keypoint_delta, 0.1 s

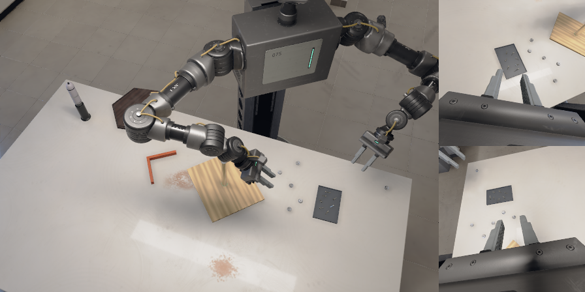R 149 1173 643, 68 71 -17, -24 1 -97, 32. L 494 1226 734, -53 71 -46, -65 0 76, 36. Base. Camera 1402, -2 83 56, 100 3 0

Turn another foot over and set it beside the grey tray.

R500500500 L454514469497500509492500505 B500500500
